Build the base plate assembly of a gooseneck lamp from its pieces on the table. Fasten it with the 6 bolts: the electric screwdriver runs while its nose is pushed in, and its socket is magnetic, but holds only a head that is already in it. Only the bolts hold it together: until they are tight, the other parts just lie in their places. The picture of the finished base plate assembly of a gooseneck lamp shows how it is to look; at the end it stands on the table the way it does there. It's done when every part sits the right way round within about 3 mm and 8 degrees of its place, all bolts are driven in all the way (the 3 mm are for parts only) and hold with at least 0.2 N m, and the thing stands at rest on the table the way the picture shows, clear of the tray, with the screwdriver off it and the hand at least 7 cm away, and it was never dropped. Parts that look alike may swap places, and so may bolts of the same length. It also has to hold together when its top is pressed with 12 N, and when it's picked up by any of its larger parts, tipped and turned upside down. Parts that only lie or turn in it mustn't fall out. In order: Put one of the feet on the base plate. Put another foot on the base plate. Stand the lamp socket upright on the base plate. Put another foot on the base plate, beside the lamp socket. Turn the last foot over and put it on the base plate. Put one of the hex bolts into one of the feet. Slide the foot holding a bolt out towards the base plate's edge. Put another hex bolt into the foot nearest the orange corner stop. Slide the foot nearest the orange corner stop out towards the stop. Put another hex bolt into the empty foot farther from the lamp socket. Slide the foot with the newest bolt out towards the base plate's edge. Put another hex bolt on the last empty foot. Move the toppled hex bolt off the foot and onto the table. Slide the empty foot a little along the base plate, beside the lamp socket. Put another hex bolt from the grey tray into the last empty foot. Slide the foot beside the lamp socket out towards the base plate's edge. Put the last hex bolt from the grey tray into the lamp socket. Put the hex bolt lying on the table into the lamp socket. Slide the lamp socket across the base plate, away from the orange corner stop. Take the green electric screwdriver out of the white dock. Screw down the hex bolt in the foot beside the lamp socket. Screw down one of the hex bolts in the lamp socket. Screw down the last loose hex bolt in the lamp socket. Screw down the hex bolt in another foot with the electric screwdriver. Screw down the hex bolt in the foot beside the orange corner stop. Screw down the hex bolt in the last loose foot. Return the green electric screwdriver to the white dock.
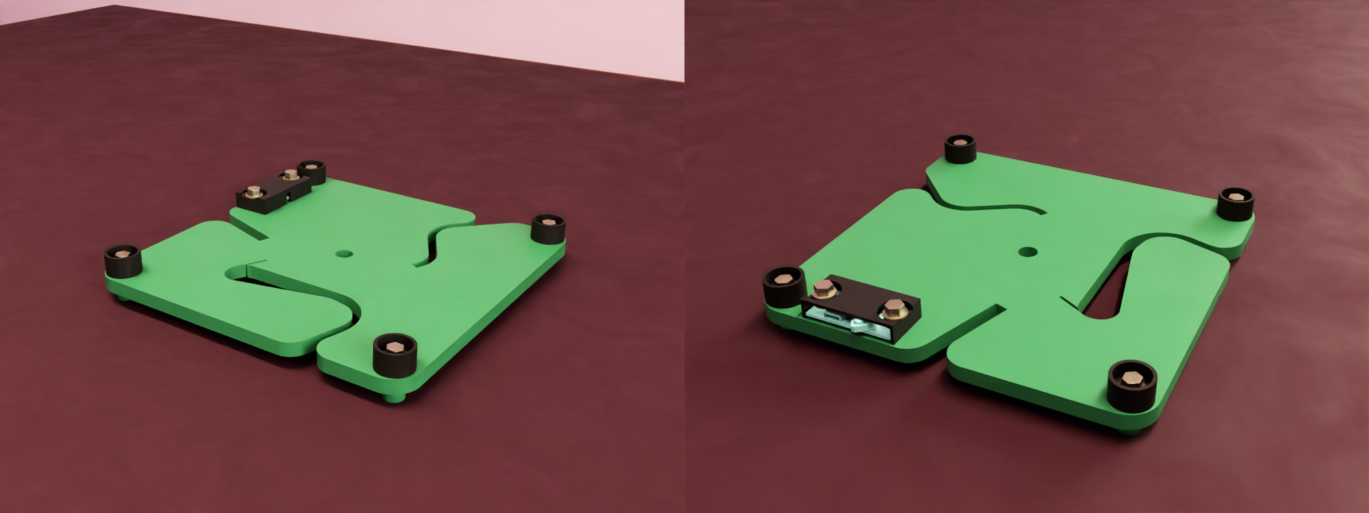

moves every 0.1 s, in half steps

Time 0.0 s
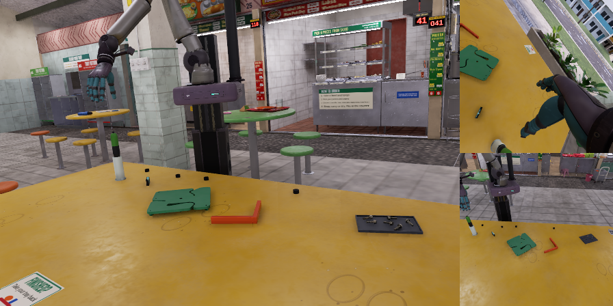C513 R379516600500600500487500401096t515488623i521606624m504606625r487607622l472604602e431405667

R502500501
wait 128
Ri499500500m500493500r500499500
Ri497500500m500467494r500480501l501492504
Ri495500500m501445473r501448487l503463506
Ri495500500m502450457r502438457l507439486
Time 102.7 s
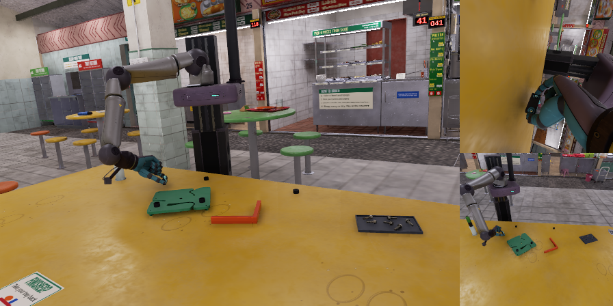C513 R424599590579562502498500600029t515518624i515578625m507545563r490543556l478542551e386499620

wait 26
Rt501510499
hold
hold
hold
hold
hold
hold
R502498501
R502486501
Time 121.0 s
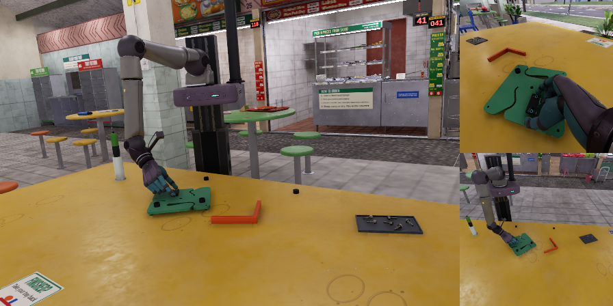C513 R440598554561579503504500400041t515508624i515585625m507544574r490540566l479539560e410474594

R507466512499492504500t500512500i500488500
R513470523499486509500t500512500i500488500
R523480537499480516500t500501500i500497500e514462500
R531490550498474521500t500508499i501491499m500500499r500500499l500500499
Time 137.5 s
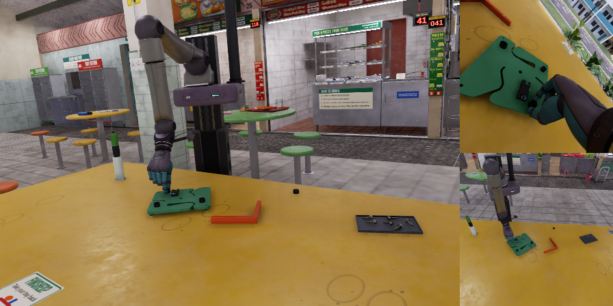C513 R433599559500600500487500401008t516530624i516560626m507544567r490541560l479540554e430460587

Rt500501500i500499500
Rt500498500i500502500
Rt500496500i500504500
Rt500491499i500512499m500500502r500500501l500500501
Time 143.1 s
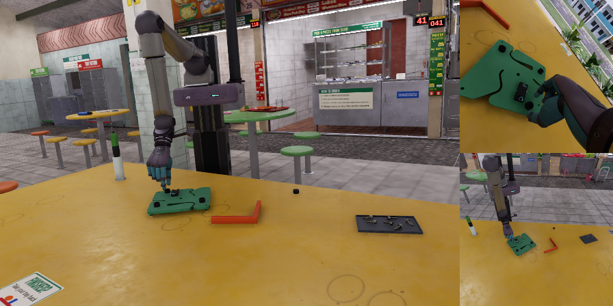C513 R433594559500600500487500401021t515522624i516572625m506543574r491540566l479539559e431456588

R499450502
R499462502
hold
hold
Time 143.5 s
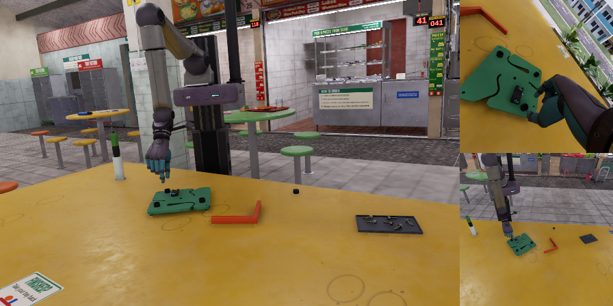C513 R433588559500600500487500401021t515522624i516572625m506543574r491540566l479539559e431449591

hold
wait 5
B500501500
B501504498
B503511495
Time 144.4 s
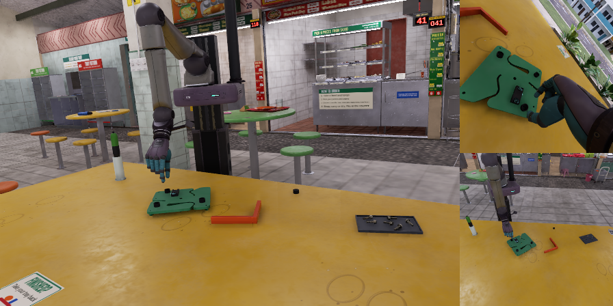C513 R433588559500600500486500401021t515522624i516572625m506543574r491540566l479539559e432449591

B505518492
B507525489
B509531486
B510538483
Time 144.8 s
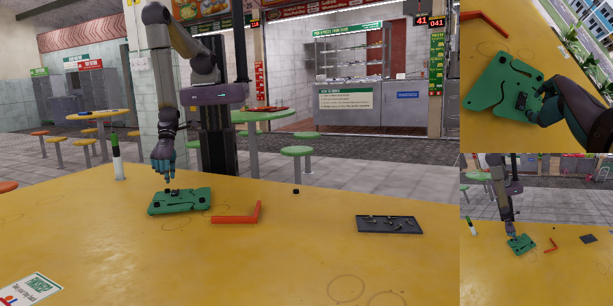C513 R439588556500600500483500401021t515522624i516572625m506543574r491540566l479539559e439449588

B512543481
B514548478
B515553476
B516558474
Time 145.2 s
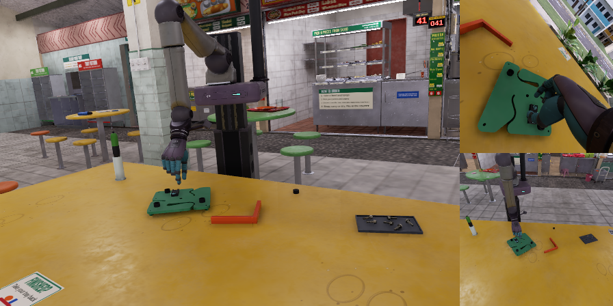C513 R451588549500600500477500403021t515522624i516572625m506543574r491540566l479539559e452449581

B518561473
B519564471
B519566470
R501498503 B520568469
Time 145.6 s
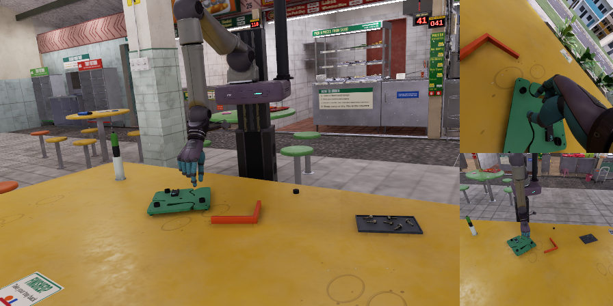C513 R466588539500600500469500405021t515522624i516572625m506543574r491540566l479539559e470449570

B520569469
B520570468
B520570468
B521568469
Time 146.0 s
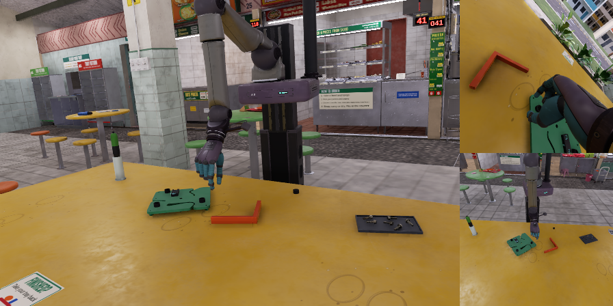C513 R481588526500600500460500408021t515522624i516572625m506543574r491540566l479539559e488449557

B520566470
B519564471
B518562472
B517558474
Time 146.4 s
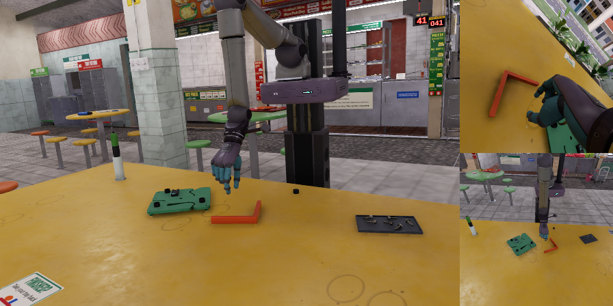C513 R494588513500600500452500412021t515522624i516572625m506543574r491540566l479539559e504449543

B515554476
B513549478
B512544480
B511538482
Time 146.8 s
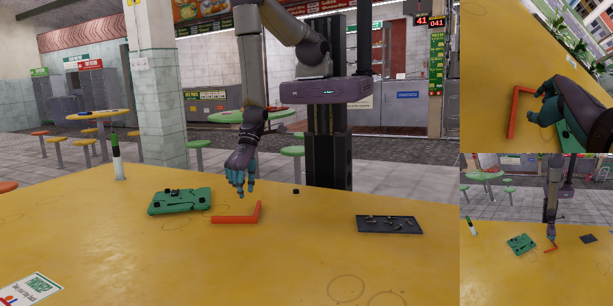C513 R504588502500600500446500416021t515522624i516572625m506543574r491540566l479539559e515449531

B509533485
B507526488
B505519492
B503512495
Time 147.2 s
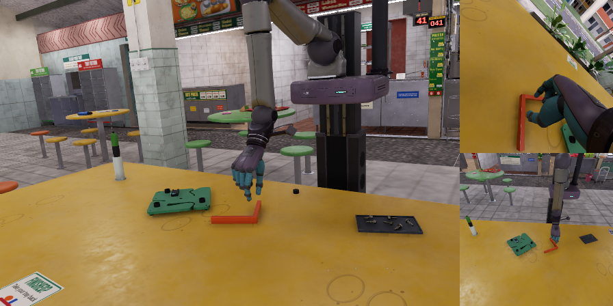C513 R508588495500600500443500418021t515522624i516572625m506543574r491540566l479539559e521449525

B502506497
hold
hold
hold
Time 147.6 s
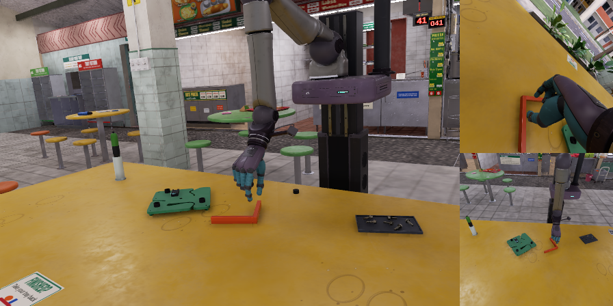C513 R508588495500600500442500418021t515522624i516572625m506543574r491540566l479539559e522449524

hold
hold
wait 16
R501494503
R502480504500498500500
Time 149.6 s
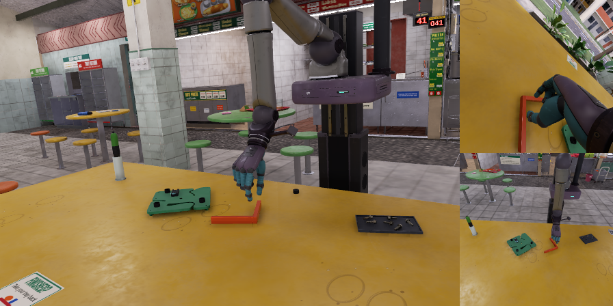C513 R509588495500600500442500418021t515522624i516572625m506543574r491540566l479539559e522449524

R506468506500496500500
R511468512501486503500
R517478521502476504500
R525492531502466504500
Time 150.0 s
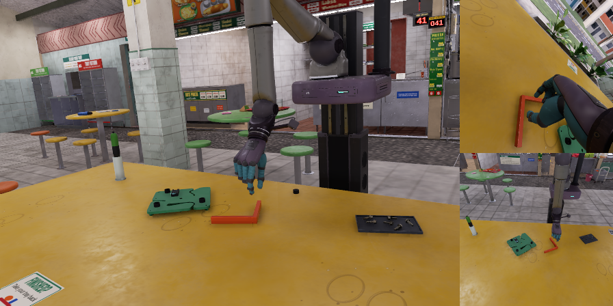C513 R510583497498600501449500414021t515522624i516572625m506543574r491540566l479539559e523444527

R530502537504460505500
R532508541503456507500
R534512542503452507500
R535514545502452508500
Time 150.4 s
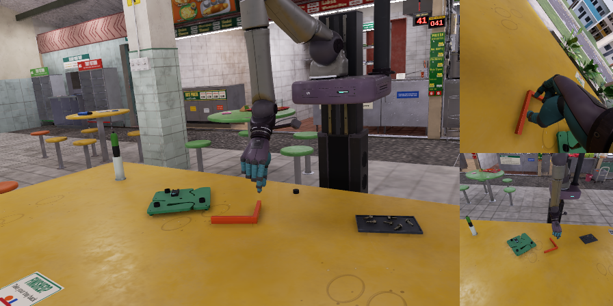C513 R515585503494600502472500404021t515522624i516572625m506543574r491540566l479539559e520445530

R536514546500450507500
R538512547500450507500
R539510546500450507500
R536510546500452507500
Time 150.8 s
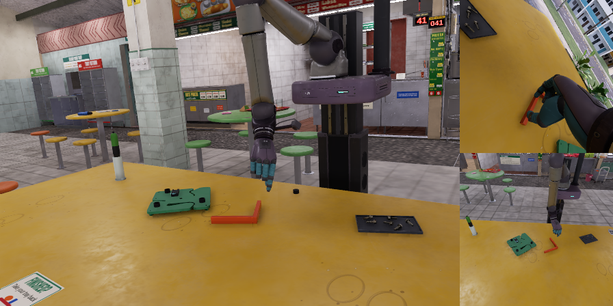C513 R521587510489599500499500400021t515522624i516572625m506543574r491540566l479539559e516447533

R535510545500452507500
R536508544500450507500
R536508544500450507500
R537510545497450508500
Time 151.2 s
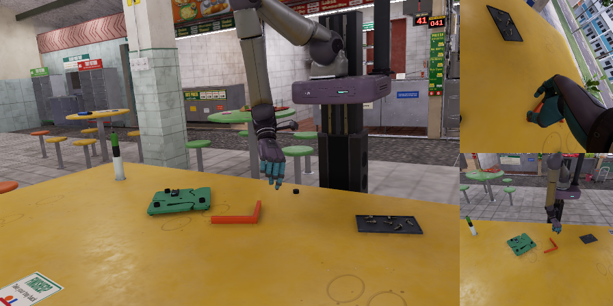C513 R525588516486599497523500403021t515522624i516572625m506543574r491540566l479539559e514450534

R536512546497452508500
R534512547496452507500
R532512546496450507500
R535512545496450507500
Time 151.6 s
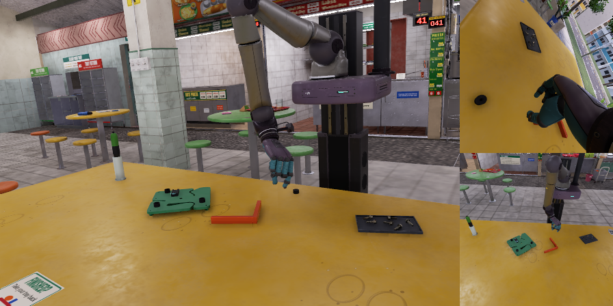C513 R531590524483598489552500415021t515522624i516572625m506543574r491540566l479539559e512453534

R535512545497450505500
R535510545497452505500
R535510545496452507500
R536510546494450506500
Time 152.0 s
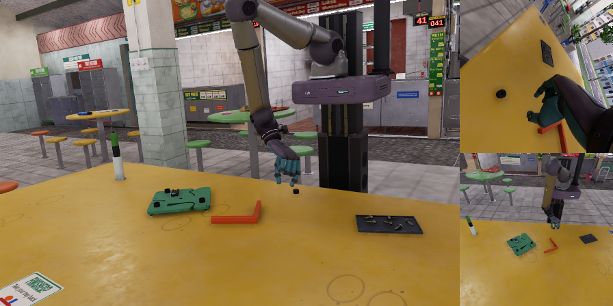C513 R536592531483597482573500432021t515522624i516572625m506543574r491540566l479539559e511457533

R536510546494450506500
R536510544493450503500
R532508541493454503500
R527508538493458503500
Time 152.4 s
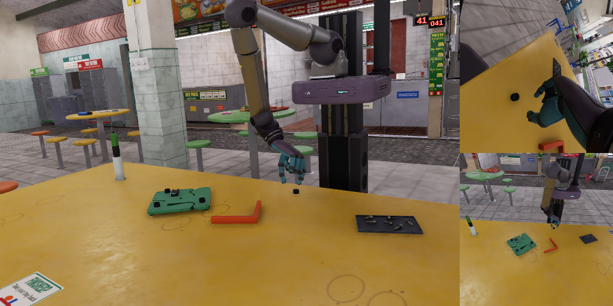C513 R542593537487596474589500454021t515522624i516572625m506543574r491540566l479539559e510461532

R524508533496464502500
R518506527496472502500
R514504519497480501500
R508502513
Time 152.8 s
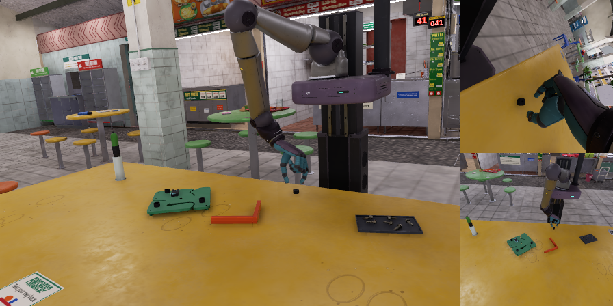C513 R545594541490595470595500468021t515522624i516572625m506543574r491540566l479539559e510463531

R504502508500494500500
hold
hold
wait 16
R502500501496500502500
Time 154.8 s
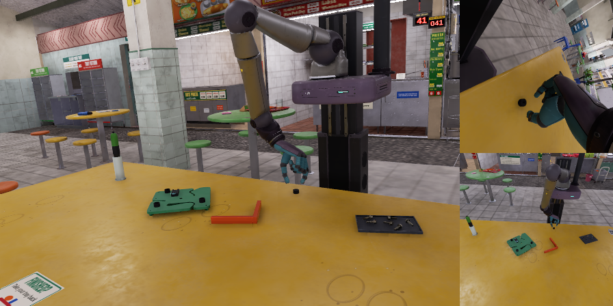C513 R545595542491595471595500470021t515522624i516572625m506543574r491540566l479539559e510464531

R502504504491500503500
R503508507484500506500
R503512509478500507500
R505514511470500509500
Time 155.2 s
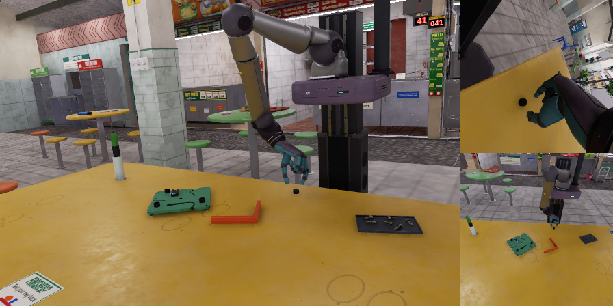C513 R545596542488593464595500470021t515522624i516572625m506543574r491540566l479539559e507466535

R506516509463500511500
R506518509459500514500
R508520510459500514500
R508520510459500514500
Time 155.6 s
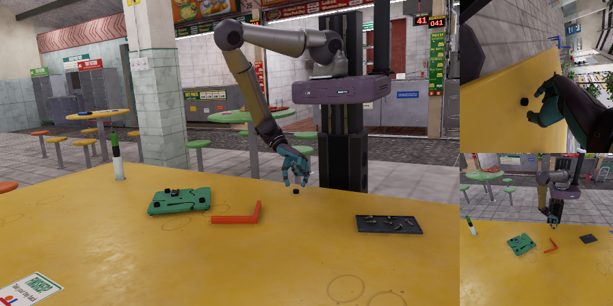C513 R546598543483582446595500470021t515522624i516572625m506543574r491540566l479539559e500476547

R506520509459500514500
R506516509463500511500
R504514505469500510500
R504512505476500508500
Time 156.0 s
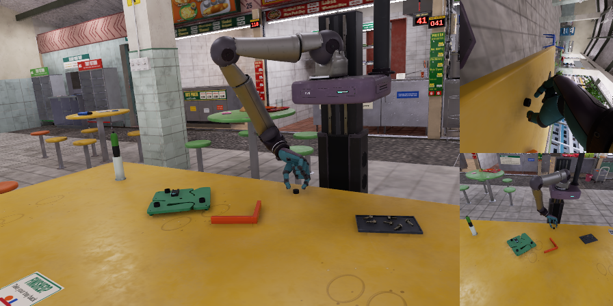C513 R546601543478568430595500470021t515522624i516572625m506543574r491540566l479539559e496487559

R502510504481500507500
hold
hold
hold
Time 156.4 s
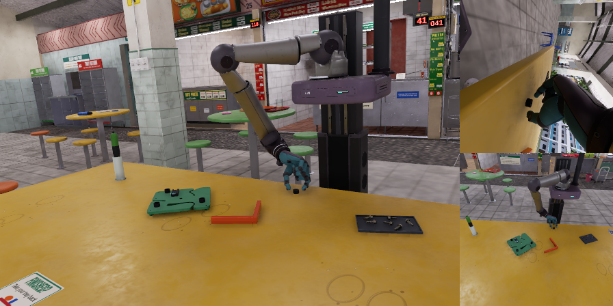C513 R546602543476562425595500470021t515522624i516572625m506543574r491540566l479539559e495491564

hold
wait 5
R502504501
R502508501
R500512500
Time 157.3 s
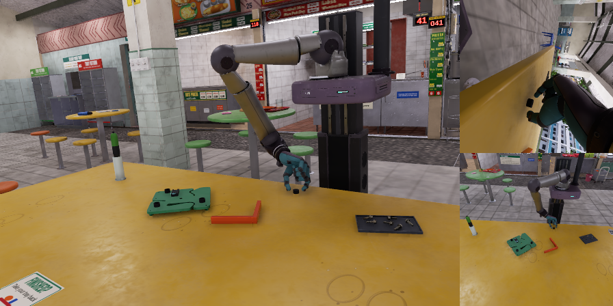C513 R546602544476561425595500470021t515522624i516572625m506543574r491540566l479539559e495492564

R500512500
R500512500
R502510501
R502510501
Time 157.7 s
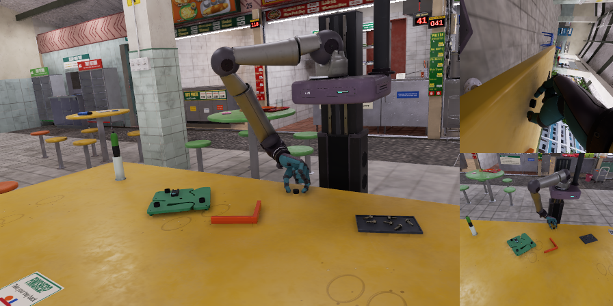C513 R546604543476561425595500470021t515522624i515572625m506543574r491540566l479539559e495493564

R502498501
R500498500
hold
hold
hold
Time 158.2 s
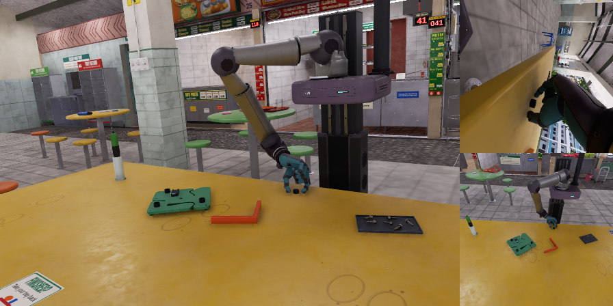C513 R546604543476561425595500470021t515522624i515572625m507543574r491540566l479539559e495493564

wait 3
R499498502t500505500i499495500
hold
Rt500505500i500495500
Rt500504500i501494500
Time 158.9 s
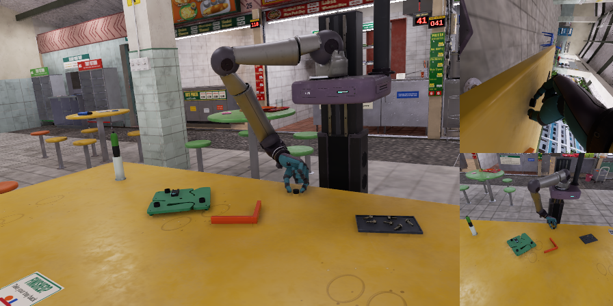C513 R546604544476561425595500470013t515527624i515567626m507543574r491540566l479539559e495493564

Rt500504500i501494500
Rt500504500i500495500
Rt500504500i500494500
Rt500501499i500497499
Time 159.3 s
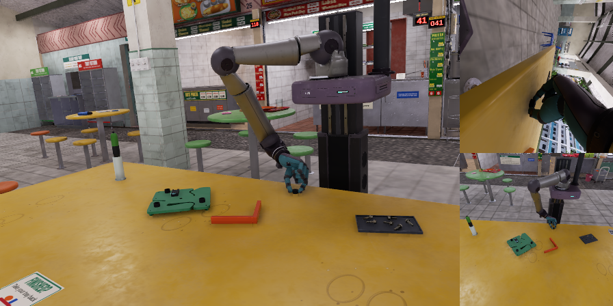C513 R546604544476561425595500470008t515530625i515562626m507543574r491540566l479539559e495493564

Rt500505499i501494498m500500498r500501498l500500499
Rt500505498m500500497r500500497l500500497
R503498499t501507499i501495499m500500497
R503492499m500500497r500500497l500500497
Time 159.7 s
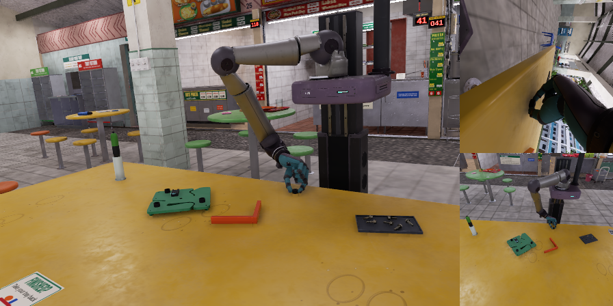C513 R546604543476561425595500470007t515530624i516561626m507544571r491540563l479539557e495493564

R502488501m500500497
R502484501m500500497r499501498l500501498
R502482501i500494498m500500497r499501498
R503484499i501494498l500501499
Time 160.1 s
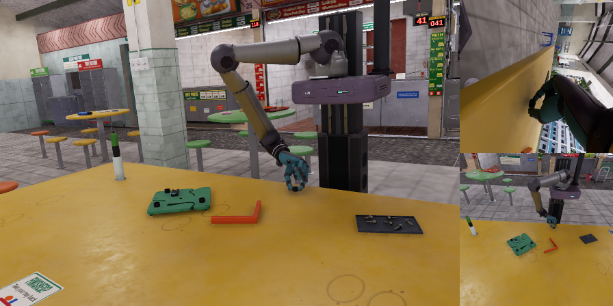C513 R546601544476562425595500470007t515530625i515561626m507544567r490541561l479540554e495491564

Rt500505498r500501498
hold
hold
hold
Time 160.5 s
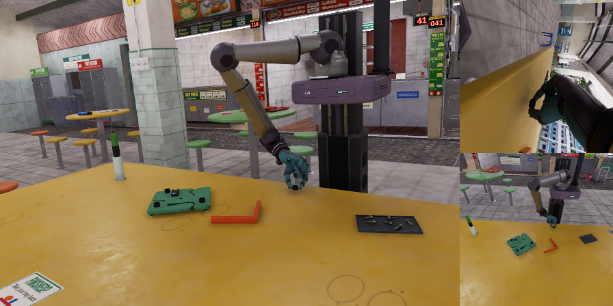C513 R546601543476561425595500470007t515530624i516560625m507544567r490541559l478540554e495490563

hold
Rt501506499
hold
hold
R502500501503500499500
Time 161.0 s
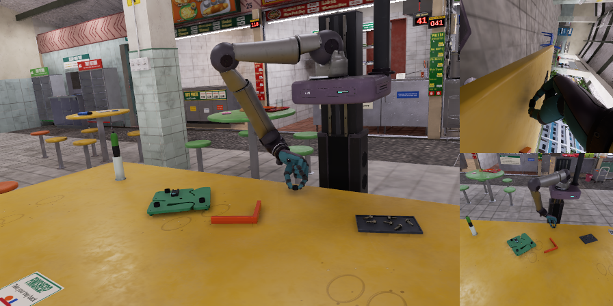C513 R546601543476561425595500470007t515530624i516560625m507544567r490541559l478540554e495490563

R501498498509500497500
R501496498518500495500i500495499
R501496496524500492500
R501494496533500491500
